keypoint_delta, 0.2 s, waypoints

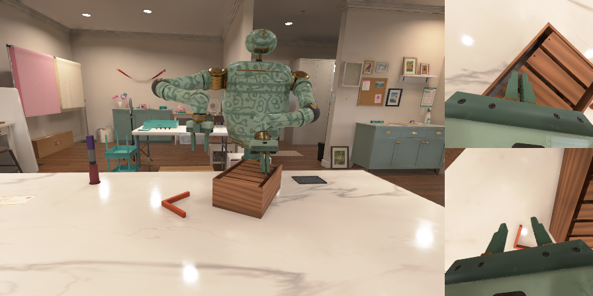R -95 230 975, 0 100 0, 97 0 -24, 48. L 179 283 852, 4 85 -52, -100 0 -7, 6. Base. Camera 417, 1 23 97, 100 -2 0

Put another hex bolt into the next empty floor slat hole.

L500502500506499500494499499 B500500500
